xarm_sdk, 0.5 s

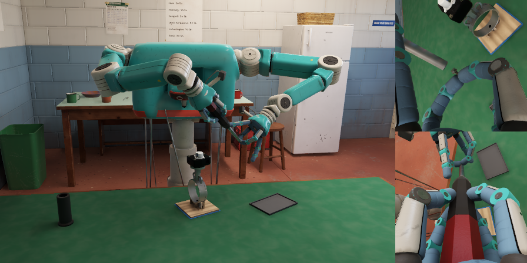R 446 89 343, -43 59 -69, 60 -38 -70, 21, tips 0 -17 123, 18 0 122, 0 18 123, -16 0 123. L 376 187 222, 41 -71 -57, -91 -38 -17, 0, tips 0 5 111, 85 0 118, 0 -5 111, -75 0 122. Base. Camera 1522 -62 587, -96 8 -27, 8 100 1
right.set_servo_cartesian([445.8, 89.1, 343.1, -134.3, -11.0, 46.9])
right.set_gripper_position(143)
right.move_thumb(0.0, -17.1, 122.5)
right.move_index(18.1, 0.0, 122.4)
right.move_middle(0.0, 17.5, 122.5)
right.move_ring(-16.3, 0.0, 122.7)
left.set_servo_cartesian([375.8, 187.2, 222.1, -163.3, -53.2, -80.6])
left.set_gripper_position(0)
left.move_thumb(0.0, 5.0, 111.2)
left.move_index(84.5, 0.0, 117.9)
left.move_middle(0.0, -5.4, 111.2)
left.move_ring(-75.4, 0.0, 122.0)
base.move(0.0, 0.0, 0.0)

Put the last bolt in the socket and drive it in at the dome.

right.set_servo_cartesian([445.8, 89.0, 344.1, -134.3, -11.0, 46.9])
right.set_gripper_position(42)
right.move_thumb(0.0, 1.0, 112.4)
right.move_index(-11.0, 7.0, 103.4)
right.move_middle(1.0, -13.5, 101.5)
right.move_ring(12.7, 7.0, 103.7)
left.set_servo_cartesian([378.1, 182.9, 227.2, -163.3, -53.2, -80.6])
left.move_thumb(0.0, -2.0, 106.0)
left.move_index(84.7, 0.0, 118.0)
left.move_middle(0.0, 8.6, 98.2)
left.move_ring(-75.6, 0.0, 121.8)
base.move(0.1, 0.0, 0.0)
